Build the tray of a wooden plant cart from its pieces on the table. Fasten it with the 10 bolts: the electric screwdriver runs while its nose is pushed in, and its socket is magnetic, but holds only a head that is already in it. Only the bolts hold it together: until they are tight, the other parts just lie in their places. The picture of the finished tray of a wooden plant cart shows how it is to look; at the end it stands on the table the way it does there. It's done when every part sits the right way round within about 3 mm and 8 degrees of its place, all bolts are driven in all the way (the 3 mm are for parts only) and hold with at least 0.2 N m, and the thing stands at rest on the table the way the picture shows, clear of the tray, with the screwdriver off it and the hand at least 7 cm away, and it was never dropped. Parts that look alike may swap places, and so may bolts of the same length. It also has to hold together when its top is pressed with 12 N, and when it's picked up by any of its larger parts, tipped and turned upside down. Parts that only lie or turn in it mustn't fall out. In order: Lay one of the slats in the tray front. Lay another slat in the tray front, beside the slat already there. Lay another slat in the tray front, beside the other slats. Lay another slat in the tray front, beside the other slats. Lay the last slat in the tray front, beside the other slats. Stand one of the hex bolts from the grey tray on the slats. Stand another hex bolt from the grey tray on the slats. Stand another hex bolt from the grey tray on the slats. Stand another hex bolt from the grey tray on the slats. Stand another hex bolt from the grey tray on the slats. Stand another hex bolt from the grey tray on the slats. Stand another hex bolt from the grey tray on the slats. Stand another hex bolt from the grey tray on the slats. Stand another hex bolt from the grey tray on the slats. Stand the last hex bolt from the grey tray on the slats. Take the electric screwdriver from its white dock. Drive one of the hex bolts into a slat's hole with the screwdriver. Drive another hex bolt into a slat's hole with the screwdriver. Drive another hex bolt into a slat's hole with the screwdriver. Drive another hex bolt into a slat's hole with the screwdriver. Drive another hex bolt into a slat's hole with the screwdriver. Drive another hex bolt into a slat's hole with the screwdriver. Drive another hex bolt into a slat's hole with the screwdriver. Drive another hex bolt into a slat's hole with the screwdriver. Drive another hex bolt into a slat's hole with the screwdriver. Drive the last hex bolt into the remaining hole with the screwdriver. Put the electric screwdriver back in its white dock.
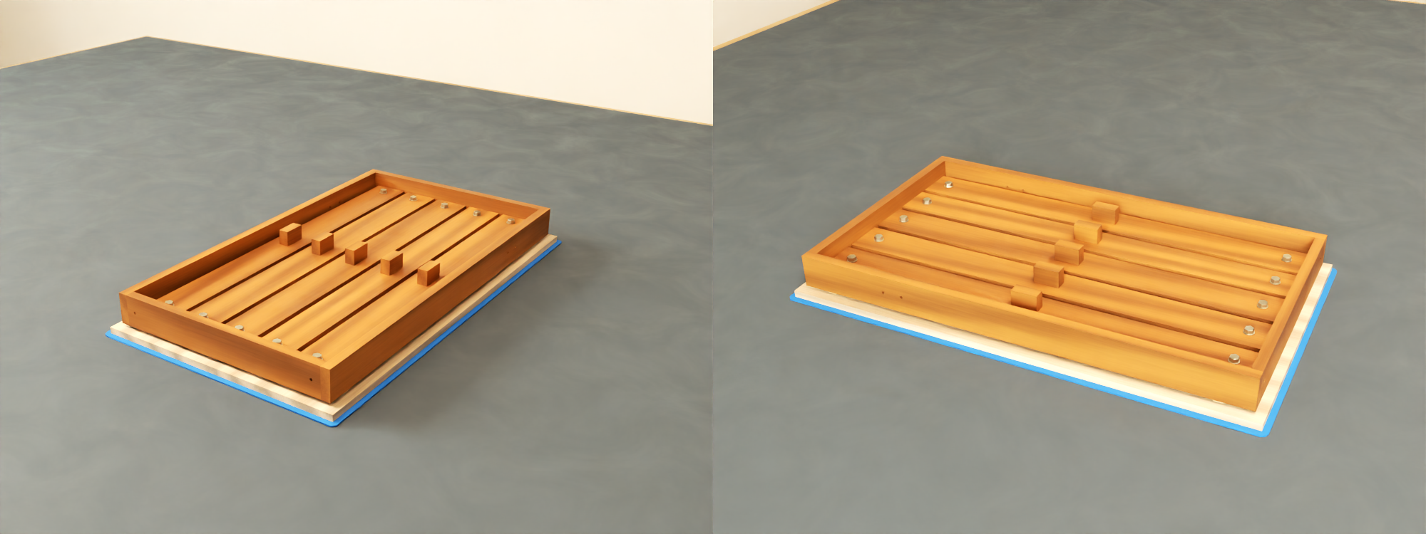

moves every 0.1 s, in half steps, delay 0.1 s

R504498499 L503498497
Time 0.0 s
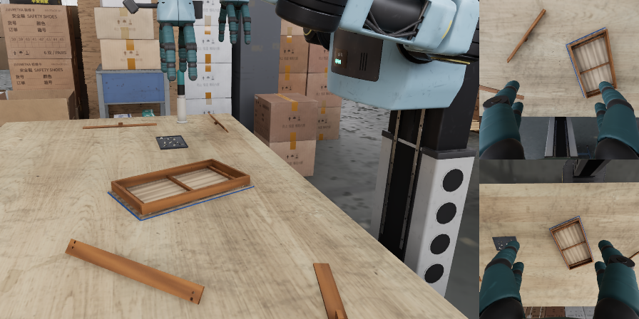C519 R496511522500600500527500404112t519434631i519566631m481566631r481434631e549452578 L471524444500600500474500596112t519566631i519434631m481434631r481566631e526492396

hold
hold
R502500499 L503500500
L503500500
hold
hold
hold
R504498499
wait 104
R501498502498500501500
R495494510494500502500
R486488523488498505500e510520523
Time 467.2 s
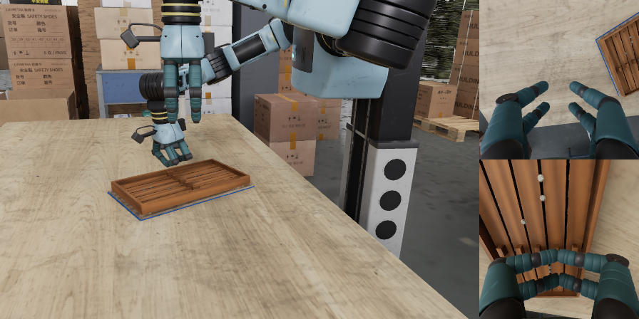C519 R459593499513599511437500578000t519493605i519505604m481506605r481494605e483533563 L478537410500600500490500599029t519522630i519477631m481477631r481523631e543502376

R469504647r500498502
R469504644500496497500
R474504640500496497500
R475504639502496499500
R475504641500496500500
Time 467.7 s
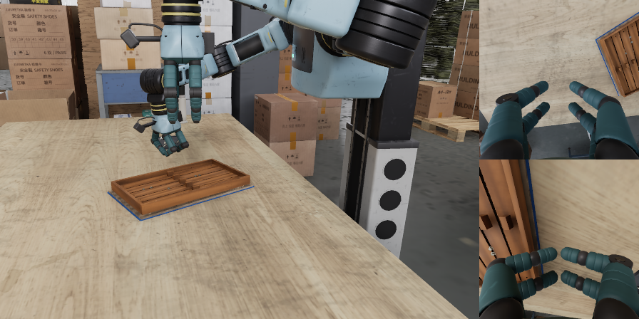C519 R453594527513599511435500576004t519490609i519510609m481510609r481490609e486531585 L478537410500600500490500599029t519522630i519477631m481477631r481523631e543502376

R474506643500496500500
R473506646500496500500
R472508647501496502500
R469508644501496502500
R469508641503496500500
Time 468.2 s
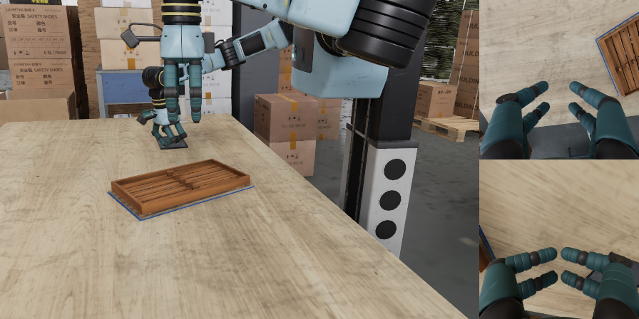C519 R449595551513599511434501575004t519490609i519510609m481510609r481490609e494527601 L478537410500600500490500599029t519522630i519477631m481477631r481523631e543502376

R470508635502496499500
R473510627502496499500
R479512606501496502500
R485514580
R492514552501498502500
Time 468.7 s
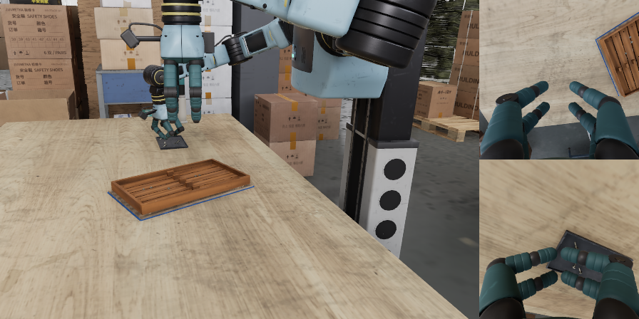C519 R443597580513598512431501573004t519490609i519510609m481510609r481490609e500524609 L478537410500600500490500599029t519522630i519477631m481477631r481523631e543502376

R497512530
hold
hold
hold
hold
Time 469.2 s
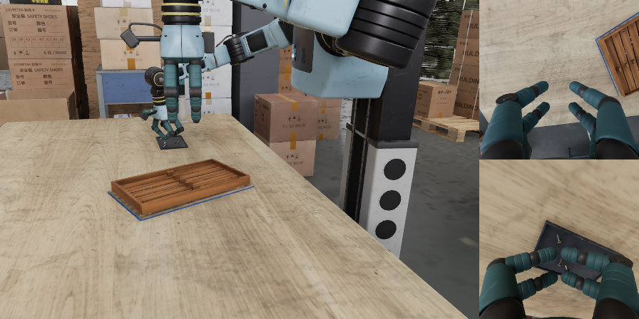C519 R441599587513598512431500572004t519490609i519510609m481510609r481490609e501523610 L478537410500600500490500599029t519522630i519477631m481477631r481523631e543502376

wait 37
R500500500500498500500
R500506500500492500500
R499510498498484501500
R499514498498480501500
R499514498498480501500
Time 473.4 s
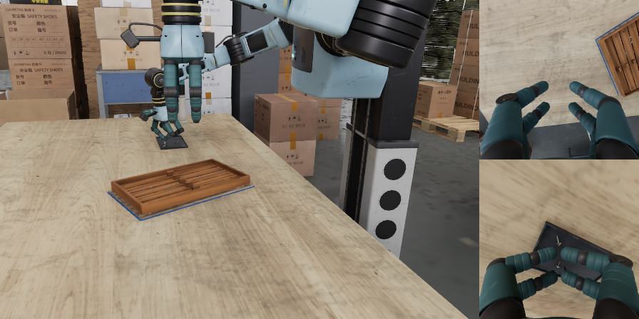C519 R441600587512598513428500569004t519490609i519510609m481510609r481490609e501524610 L478537410500600500490500599029t519522630i519477631m481477631r481523631e543502376

R499514498
R500512500501492502500
R502512499
R503512500
R503512500500500500500
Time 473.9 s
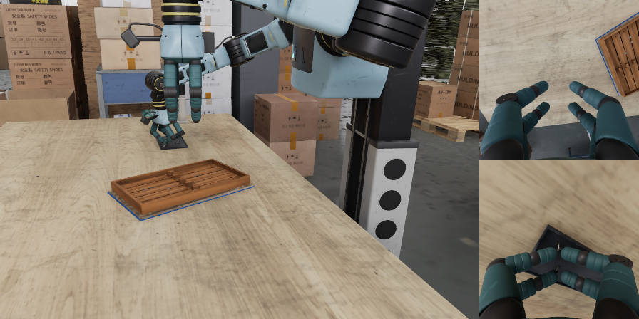C519 R440603587511598514423500563004t519490609i519510609m481510609r481490609e500525609 L478537410500600500490500599029t519522630i519477631m481477631r481523631e543502376

R503510500
R500508500
R500508500
hold
R503506500
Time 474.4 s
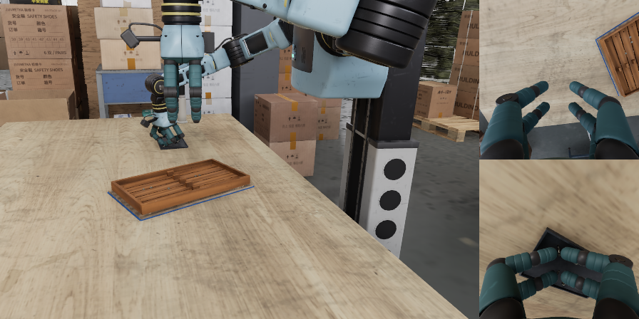C519 R440605587511598514423500563004t519490609i519510609m481510609r481490609e500526608 L478537410500600500490500599029t519522630i519477631m481477631r481523631e543502376

R503504500
R503506500
R503498500
hold
Rt500499501
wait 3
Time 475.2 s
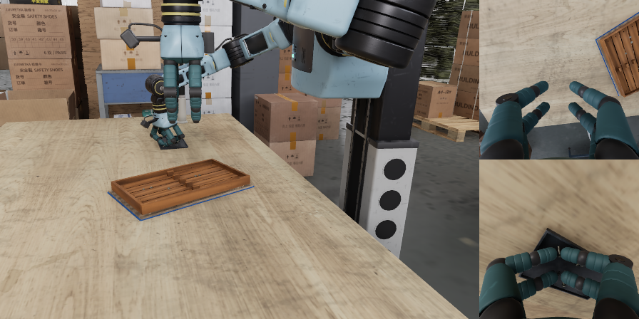C519 R441606587511598514423500563004t519490609i519510609m481510609r481490609e500526608 L478537410500600500490500599029t519522630i519477631m481477631r481523631e543502376

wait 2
Rt500504500i500496500m500496500r500504500
Rt500505500i500495500m500495500r500505500
Rt500505500i500495500m500495500r500505500
R502496499t500503498i500496497m500495497r500504497
Rt500506495i500490492m500489492r500510492
R501502502t500505496i500492494m500490493r500509493
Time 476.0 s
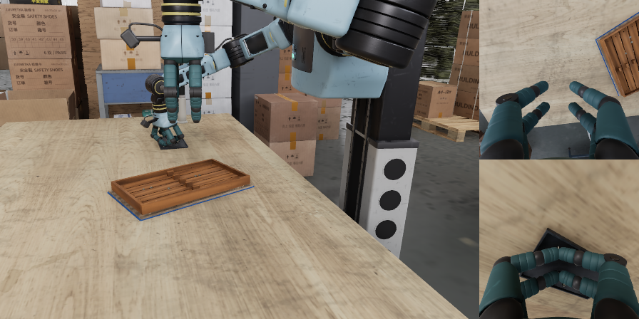C519 R441605586511598514423500563000t519495608i519505608m481506609r481494609e500526608 L478537410500600500490500599029t519522630i519477631m481477631r481523631e543502376

Ri500492494m500491493r500509493
R501502502i500491494m500491493r500510493
R503496500t500506496i500491493m500490492r500510492
R503492500t500506495i500490492r500511492
R501488502t500507495m500489491
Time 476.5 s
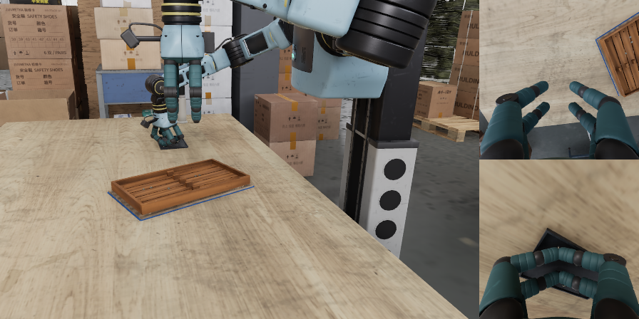C519 R441606587511598514423500563000t519495608i519505609m481505609r481495609e500526608 L478537410500600500490500599029t519522630i519477631m481477631r481523631e543502376

R503482503t500507494i500489491m500489490r500512491
R504478505m500488490r500512490
R505474506t500508494i500488490m500488489
R505472506t500508493i500488489m500487488r500513489
R504478505i500487489
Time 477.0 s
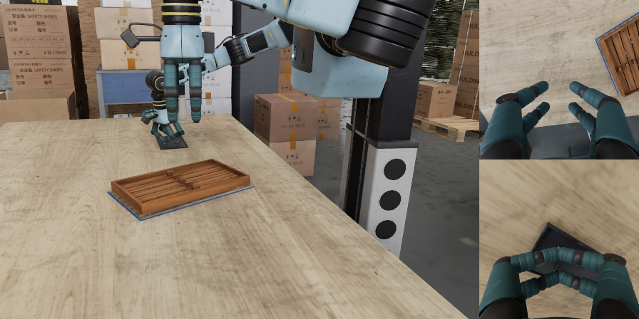C519 R441602587510599514423499563000t519495608i519505609m481505609r481495609e501524609 L478537410500600500490500599029t519522630i519477631m481477631r481523631e543502376

R503486503t500509493i500487488m500486488r500514488
hold
R503496500
hold
hold
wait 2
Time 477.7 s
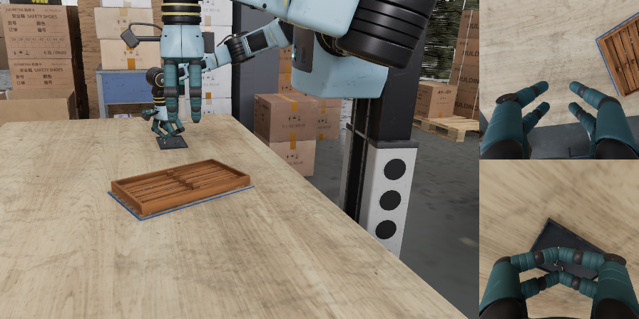C519 R441600588511598514423500563000t519495608i519505609m481505609r481495608e502523610 L478537410500600500490500599029t519522630i519477631m481477631r481523631e543502376

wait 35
R503496495
R504492486
R508484469
R510476451i500486488
R513472430500502500500
R517472410500504500500
